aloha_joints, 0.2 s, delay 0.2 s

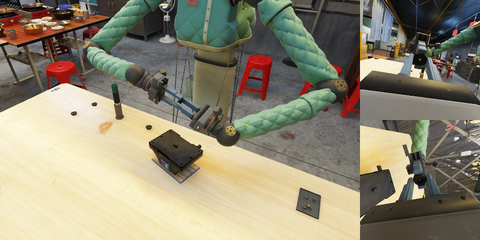R joints 45 33 -68 113 -88 32 -129, 620 155 313, 0 96 -28, 0 28 96, 34. L joints 20 53 -45 106 -10 56 -113, 620 172 308, 0 -94 34, -100 -1 0, 33. Torso joints 852. Camera 1282 541 797, -70 -40 -60, -50 86 2
[0.344, 0.921, -0.779, 1.856, -0.172, 0.983, -1.980, 0.30, 0.787, 0.568, -1.184, 1.979, -1.540, 0.553, -2.255, 0.31, 0.852]

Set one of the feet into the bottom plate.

[0.342, 0.921, -0.778, 1.856, -0.170, 0.984, -1.981, 0.42, 0.788, 0.568, -1.184, 1.980, -1.541, 0.553, -2.254, 0.25, 0.852]
